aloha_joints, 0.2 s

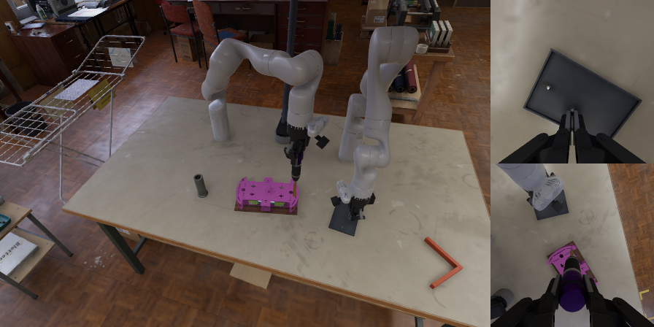R joints 40 49 -37 37 28 99 8, 450 145 1069, 1 0 -100, 94 -35 1, 31. L joints -5 35 2 121 -3 24 78, 427 368 792, 0 0 -100, -93 -37 0, 2. Camera 1136 250 1712, -66 -28 -69, -32 94 -8
[-0.080, 0.619, 0.039, 2.110, -0.055, 0.415, 1.353, 0.02, 0.703, 0.860, -0.649, 0.637, 0.488, 1.731, 0.143, 0.37]

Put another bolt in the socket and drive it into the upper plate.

[-0.077, 0.577, 0.042, 2.099, -0.049, 0.465, 1.348, 0.00, 0.704, 0.860, -0.649, 0.635, 0.488, 1.733, 0.143, 0.17]
